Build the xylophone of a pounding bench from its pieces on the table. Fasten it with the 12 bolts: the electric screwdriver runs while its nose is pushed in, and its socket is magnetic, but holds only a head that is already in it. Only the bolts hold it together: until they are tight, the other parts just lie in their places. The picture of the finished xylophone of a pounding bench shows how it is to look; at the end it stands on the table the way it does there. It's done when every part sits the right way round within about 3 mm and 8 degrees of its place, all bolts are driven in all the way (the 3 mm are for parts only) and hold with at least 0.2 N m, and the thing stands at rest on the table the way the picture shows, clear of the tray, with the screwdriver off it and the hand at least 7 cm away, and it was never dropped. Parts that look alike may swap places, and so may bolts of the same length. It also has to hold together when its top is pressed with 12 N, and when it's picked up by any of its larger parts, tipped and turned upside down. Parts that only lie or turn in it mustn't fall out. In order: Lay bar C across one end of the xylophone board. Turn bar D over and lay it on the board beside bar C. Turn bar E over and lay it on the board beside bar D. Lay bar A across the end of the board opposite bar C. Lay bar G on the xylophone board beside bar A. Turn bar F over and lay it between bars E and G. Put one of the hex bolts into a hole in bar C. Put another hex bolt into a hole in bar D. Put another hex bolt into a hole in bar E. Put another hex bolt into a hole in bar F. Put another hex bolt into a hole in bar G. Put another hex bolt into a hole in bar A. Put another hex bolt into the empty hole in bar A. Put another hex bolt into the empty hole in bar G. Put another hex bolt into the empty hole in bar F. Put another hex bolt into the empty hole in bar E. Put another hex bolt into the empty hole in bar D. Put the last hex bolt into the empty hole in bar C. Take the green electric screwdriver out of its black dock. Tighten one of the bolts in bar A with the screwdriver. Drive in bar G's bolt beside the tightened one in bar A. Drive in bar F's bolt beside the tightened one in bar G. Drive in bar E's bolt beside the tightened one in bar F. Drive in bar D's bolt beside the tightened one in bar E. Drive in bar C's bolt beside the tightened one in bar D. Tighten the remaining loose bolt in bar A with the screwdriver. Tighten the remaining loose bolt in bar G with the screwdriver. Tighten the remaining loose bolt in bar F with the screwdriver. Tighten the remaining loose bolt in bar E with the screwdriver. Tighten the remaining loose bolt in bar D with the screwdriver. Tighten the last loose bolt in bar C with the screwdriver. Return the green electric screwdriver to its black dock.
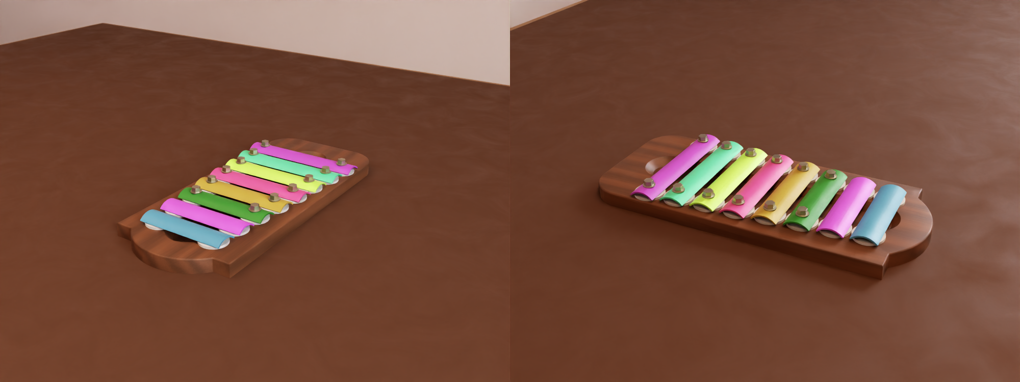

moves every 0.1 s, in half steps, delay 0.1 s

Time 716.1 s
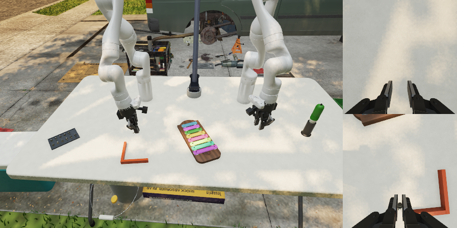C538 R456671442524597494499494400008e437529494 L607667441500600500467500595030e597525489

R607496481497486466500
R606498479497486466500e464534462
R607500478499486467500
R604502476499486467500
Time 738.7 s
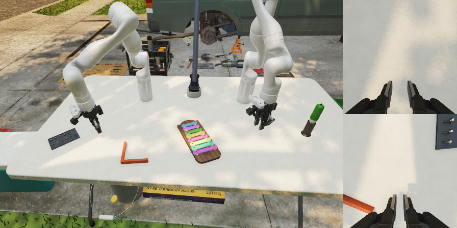C538 R401670445507600504453499588013e453544472 L607667441500600500467500595030e597525490

R414504511499566498500
R416506510499566498500
R419510511499564498500
R419514511499564498500
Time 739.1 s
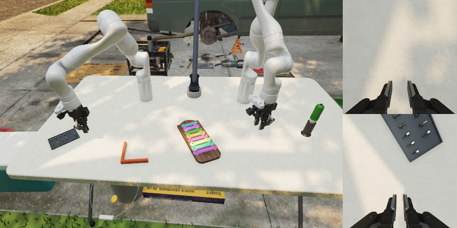C538 R383672447510600501499499600013e442550467 L607667441500600500467500595030e597525490

R418516509499564498500e439540481
R417520512498564496500
R417522512496564497500
R419524513497562499500
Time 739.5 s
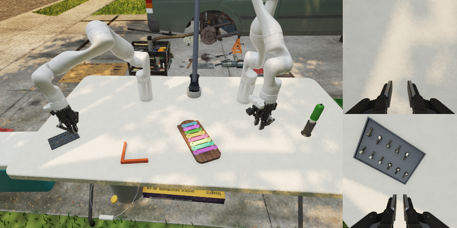C538 R366675449511599495544500590013e429559464 L607667441500600500467500595030e597525490

R430524508499556498500
R444520508499546498500e461536493
R458514505498532501500
R475508503498518501500
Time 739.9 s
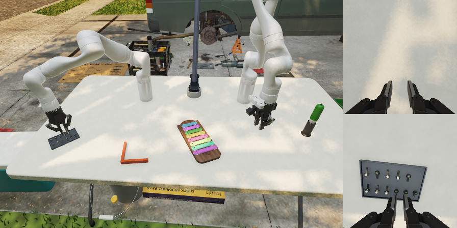C538 R353679451510599491573499569013e417567462 L607667441500600500467500595030e597525490

hold
hold
R502500499
hold
hold
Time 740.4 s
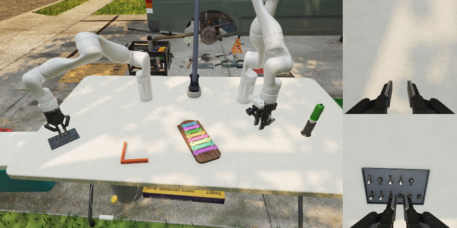C538 R350680452509599490578500563013e415568462 L607667441500600500467500595030e597525489

hold
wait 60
R500506500
R500514500
R500520500
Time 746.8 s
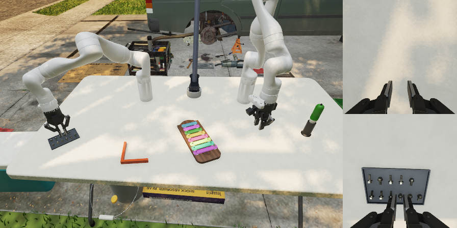C538 R350681451508599490578500563013e415568462 L607667441500600500467500595030e597525489

R500520500
R500516500
R500512500
R498506501
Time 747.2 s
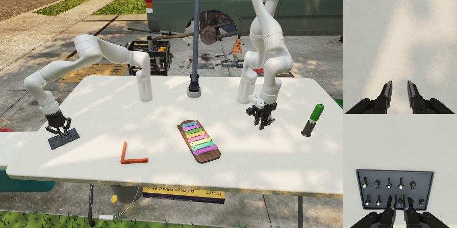C538 R350685451509599490578500563013e414570461 L607667441500600500467500595030e597525489

R500506500
R500506500
R500508500
R500508500
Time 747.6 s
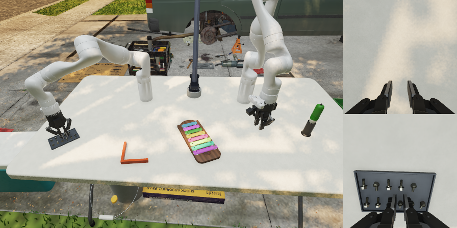C538 R350686451509599490578500563013e414571461 L607667441500600500467500595030e597525489

R500508500
hold
R500502500500500500494
hold
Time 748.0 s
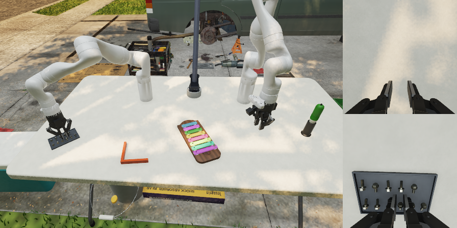C538 R350687452509599490578500563013e413572461 L607667441500600500467500595030e597525489

hold
hold
hold
R500502500500500500497
hold
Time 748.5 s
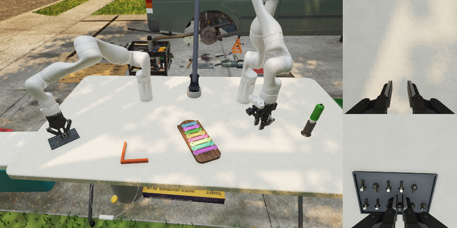C538 R350687452509599490578500563008e413572461 L607667441500600500467500595030e597525489

hold
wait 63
R502490499
R506474499501498502500
R522458496501482502500
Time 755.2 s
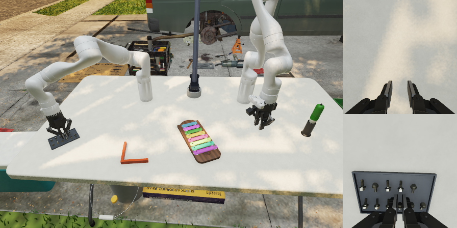C538 R350686452509599490578500563008e413571461 L607667441500600500467500595030e597525489

R547454495501464502500
R569460495501448502500e558456505
R583464493503438501500
R587468491503434501500
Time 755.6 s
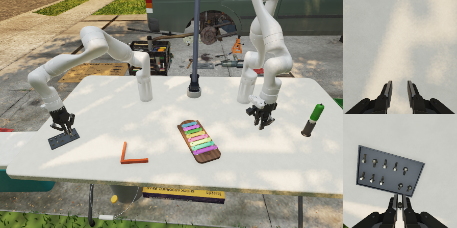C538 R361677451510599492557501582008e422563463 L607667441500600500467500595030e597525489

R586470489501434502500
R586478489502434504500
R589484490502432504500
R587490491501434502500
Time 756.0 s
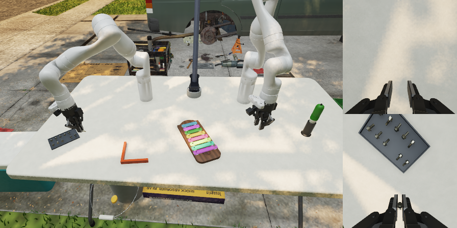C538 R379672448510600498512501599008e436553466 L607667441500600500467500595030e597525489

R585494492501434502500e561470519
R587496491501434502500
R589496490499434503500
R587498491499434503500
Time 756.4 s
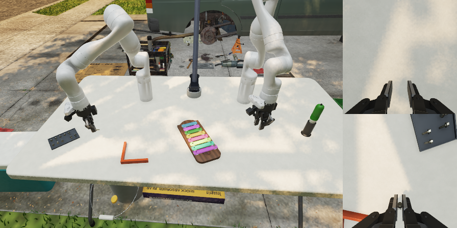C538 R397671446508600503464500593008e448546471 L607667441500600500467500595030e597525489

R589500490499434503500
R587498491499434503500
R587498491499434503500e548478530
R587498491498434501500
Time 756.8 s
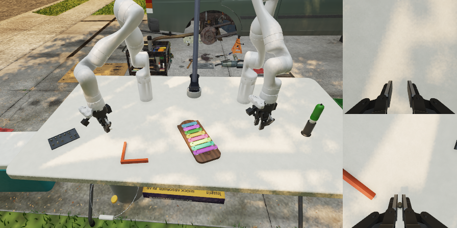C538 R416670444504600504424500565008e459540477 L607667441500600500467500595030e597525489

R587500491498434501500
R586500489498434501500
R587500491498434501500
R585498492497436499500e531488527
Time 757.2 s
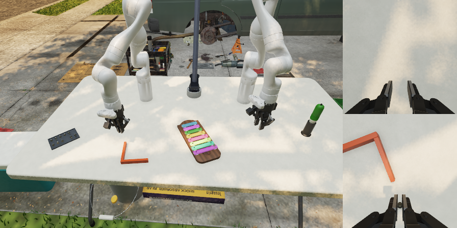C538 R434670443501600504402500522008e467536484 L607667441500600500467500595030e597525489

R587500491497436499500
R585502492497434499500
R585502492497434499500
R587500491497434499500
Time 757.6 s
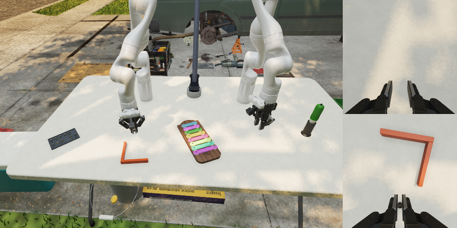C538 R450671441500600503402500480008e472534489 L607667441500600500467500595030e597525489

R587498491497434499500
R586498489497434499500
R586500489496434497500
R592502488495436494500
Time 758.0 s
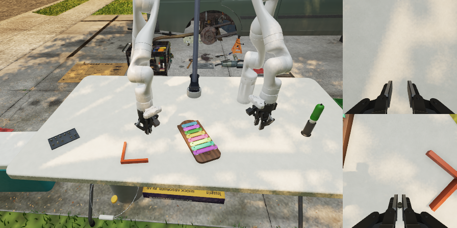C538 R470670439499600500427500432008e476532492 L607667441500600500467500595030e597525489

R594500492494438487500e499498503
R590500492490446480500
R581498489488456475500
R575498490489464470500
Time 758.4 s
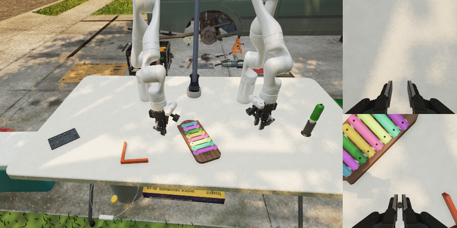C538 R489671437510599496462500408008e476532492 L607667441500600500467500595030e597525489

R570498492490470467500
R562500494492476466500
R562500494493480463500
R561500492497480462500
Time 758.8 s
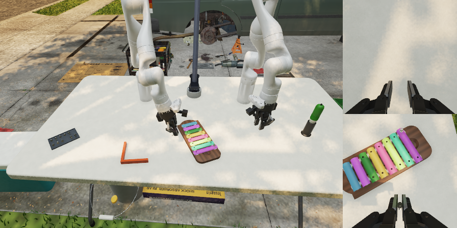C538 R504670435532594494483500401008e464533488 L607667441500600500467500595030e597525489

R561500492497480462500
R563500491498480459500
R570504492499476453500e411576423
R577504489502474450500
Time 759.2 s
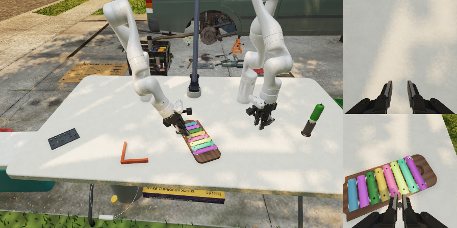C538 R518670434557582499499500400008e448540477 L607667441500600500467500595030e597525489

R586504489506472444500
R590506489509470442500
R587512491512470443500
R579514492513474449500
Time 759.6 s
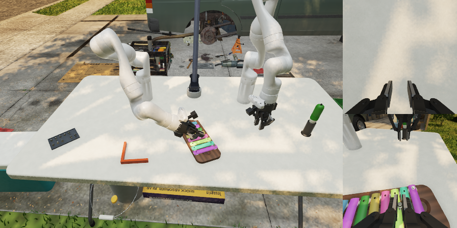C538 R537671432582555517521500402008e434564458 L607667441500600500467500595030e597525490

R551524495510482466500
R525528497505492484500
R505524497
R500516500
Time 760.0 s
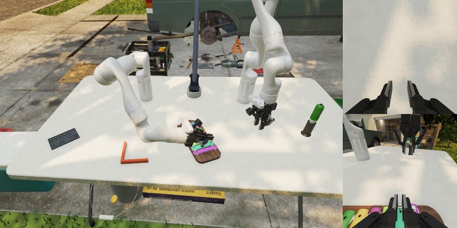C538 R546676431588537529532500405008e434590446 L607667441500600500467500595030e597525490

hold
R500502500
hold
hold
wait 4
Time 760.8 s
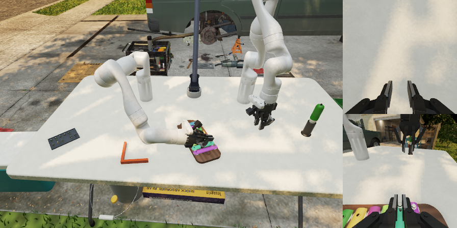C538 R546677431588537529531500405008e434592446 L607667441500600500467500595030e597525489

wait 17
R499502498502500499500
R499504498
hold
R502502499
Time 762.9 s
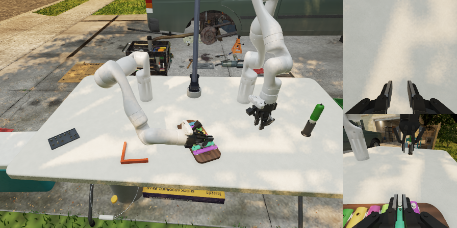C538 R546677431588536529531501405008e434593445 L607667441500600500467500595030e597525489

hold
R502502499
R500502500
R500504500
R500504500
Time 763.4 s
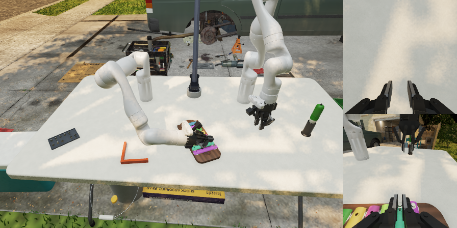C538 R546678431588536529531500405008e434593445 L607667441500600500467500595030e597525489

R500504500
hold
hold
hold
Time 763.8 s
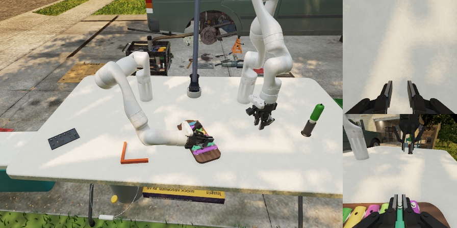C538 R546679431588536529531500405008e434594445 L607667441500600500467500595030e597525489

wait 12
R500502500
R500504500
hold
R500504500
R500504500
